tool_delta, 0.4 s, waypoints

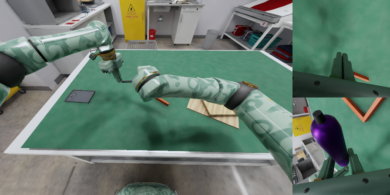R -16 296 354, -12 59 79, 10 80 -59, 31. L -146 337 412, 16 99 -7, 41 0 91, 2. Base. Head 0 50. Camera 455, 0 76 65, 100 0 0

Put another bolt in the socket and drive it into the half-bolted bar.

R498495499500500500470 L500500499500501500498 B500501500 E502500
